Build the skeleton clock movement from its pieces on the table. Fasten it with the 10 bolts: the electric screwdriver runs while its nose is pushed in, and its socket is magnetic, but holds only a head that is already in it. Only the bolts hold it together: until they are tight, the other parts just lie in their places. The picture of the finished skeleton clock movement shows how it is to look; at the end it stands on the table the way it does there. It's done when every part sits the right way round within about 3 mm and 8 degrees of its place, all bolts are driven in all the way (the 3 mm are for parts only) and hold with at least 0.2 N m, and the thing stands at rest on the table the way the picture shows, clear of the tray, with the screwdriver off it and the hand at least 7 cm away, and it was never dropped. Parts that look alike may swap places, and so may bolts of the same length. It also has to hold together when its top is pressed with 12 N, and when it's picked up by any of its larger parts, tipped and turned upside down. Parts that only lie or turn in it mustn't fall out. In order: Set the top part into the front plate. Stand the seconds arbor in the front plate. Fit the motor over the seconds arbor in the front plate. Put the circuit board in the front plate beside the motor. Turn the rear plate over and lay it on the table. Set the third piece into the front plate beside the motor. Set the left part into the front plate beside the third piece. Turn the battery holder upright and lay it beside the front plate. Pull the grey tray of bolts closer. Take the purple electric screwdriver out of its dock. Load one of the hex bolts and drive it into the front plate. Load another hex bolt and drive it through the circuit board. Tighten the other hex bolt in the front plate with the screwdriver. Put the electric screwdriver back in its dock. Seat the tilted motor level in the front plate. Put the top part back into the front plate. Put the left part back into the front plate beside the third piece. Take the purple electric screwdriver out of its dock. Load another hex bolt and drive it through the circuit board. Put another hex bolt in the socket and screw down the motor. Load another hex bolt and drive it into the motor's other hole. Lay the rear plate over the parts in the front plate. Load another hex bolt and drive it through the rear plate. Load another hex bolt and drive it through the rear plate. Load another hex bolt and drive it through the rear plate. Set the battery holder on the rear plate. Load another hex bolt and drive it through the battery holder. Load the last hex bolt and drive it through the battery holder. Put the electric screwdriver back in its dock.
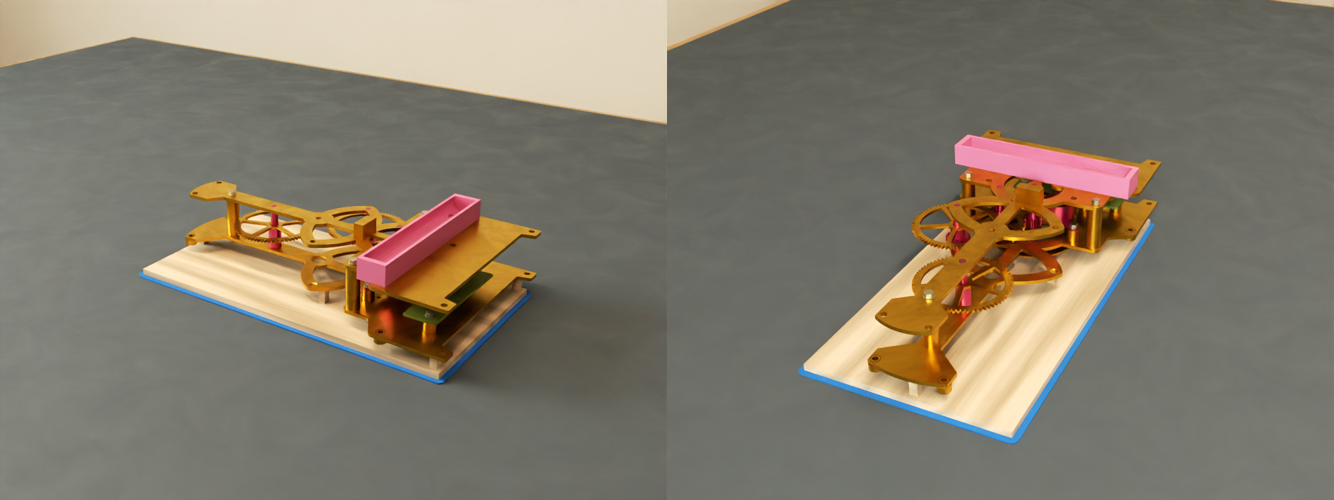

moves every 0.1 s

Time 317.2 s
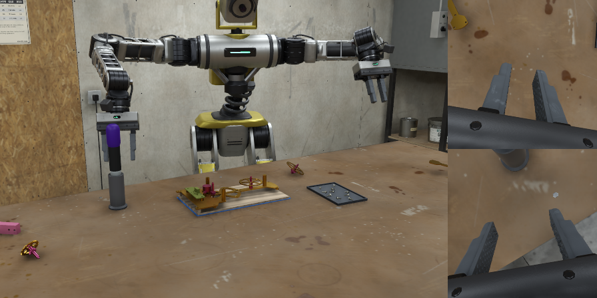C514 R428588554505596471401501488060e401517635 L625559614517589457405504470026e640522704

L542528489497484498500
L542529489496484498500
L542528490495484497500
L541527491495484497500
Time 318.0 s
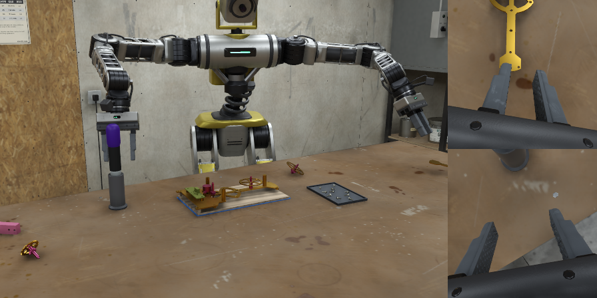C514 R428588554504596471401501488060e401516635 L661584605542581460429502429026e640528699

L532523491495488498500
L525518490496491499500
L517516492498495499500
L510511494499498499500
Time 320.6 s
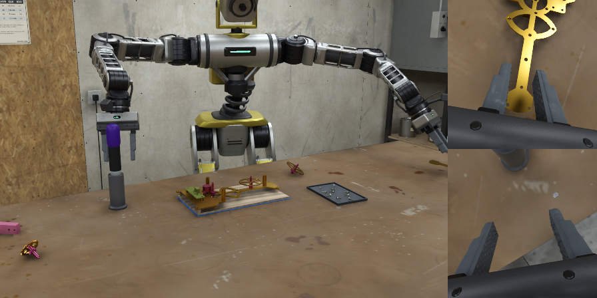C514 R428588554505596471401501488060e401516635 L673594601550578462440500420026e638532691

L505507495
L512517489500500501500
L514522486
L513521486
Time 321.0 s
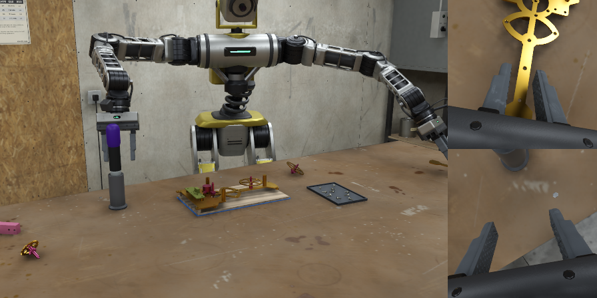C514 R428589554504596471401501488060e401516635 L677600597549579462440499420026e636535685

L510517489
L507513492500499500500
L504507495
hold
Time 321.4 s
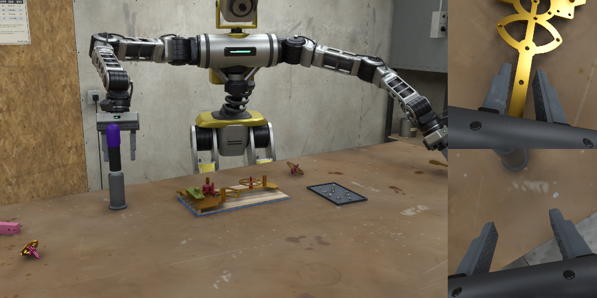C514 R428588554504596471401501488060e401516635 L681606593549579463441499419026e634538679

hold
hold
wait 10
L501501499
L504505497
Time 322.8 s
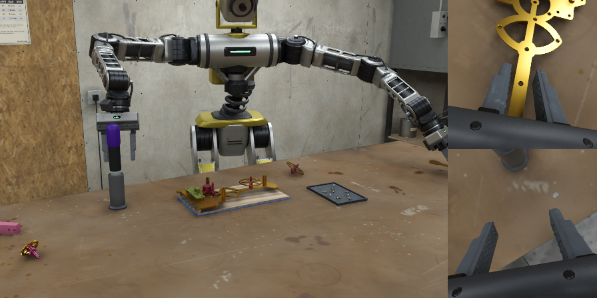C514 R428588554505596471401501488060e401516635 L681606593549579463441499419026e633539679

L506509495
L505509495
L504507496
hold
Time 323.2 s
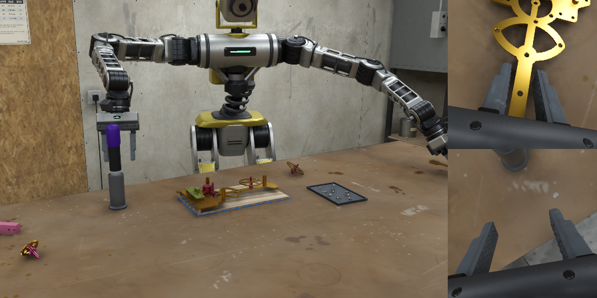C514 R428588554504596471401501488060e401516635 L683609592549579463441499419026e631541675

L501501500500500501500
hold
L501500500500500500474
hold
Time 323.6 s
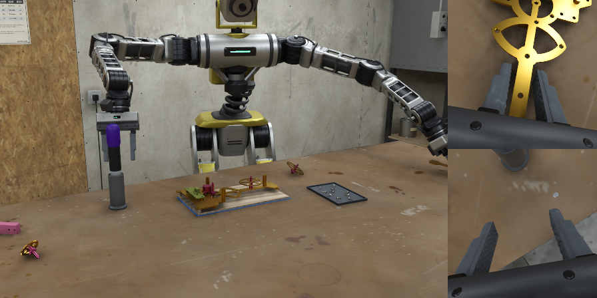C514 R428588554505596471401501488060e401516635 L684610591549579463441499419026e631541674

hold
hold
hold
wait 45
R502500500500500500490 L499499500
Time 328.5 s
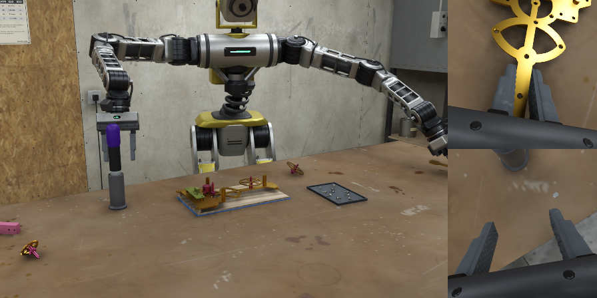C514 R428588554504596471401501488058e401516635 L684610591549579463441499420015e631541674

R512500504502499497500 L496492501503499503500
R525500508503497493500 L491483502505498507500
R533500511504497490500 L487476503506496510500
R537499514505496489500 L485471503507495510500
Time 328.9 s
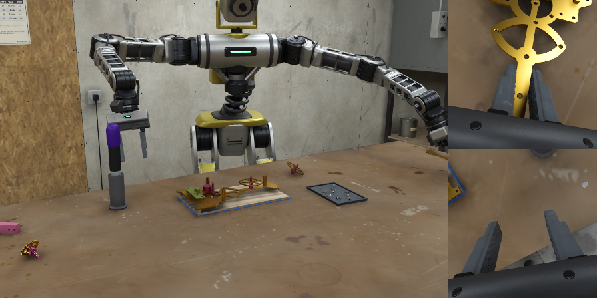C514 R440588558516596476402512485050e402517635 L679603593540587472445499417015e631538674

R541498515506496488500 L484470503507495510500
R542499517506496488500 L481472503506495511500
R543498517506496488500 L479475504506494511500
R543497516506496487500 L478476504506493511500
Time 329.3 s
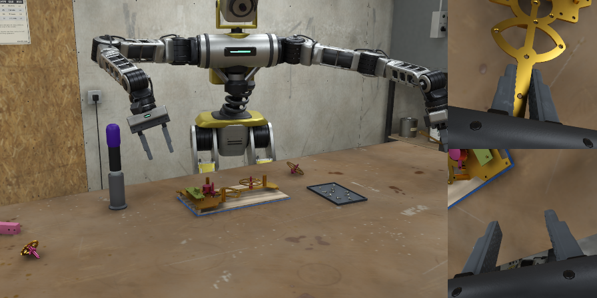C514 R458587565534593486407531480050e403518633 L671592595525596485452499412015e631533670

R544497516506496487500 L477477504505492511500
R544496517505496487500 L475478504505492511500
R544495517505496487500e508503492 L473479504505492510500
R545495516506495487500 L473479505504492510500
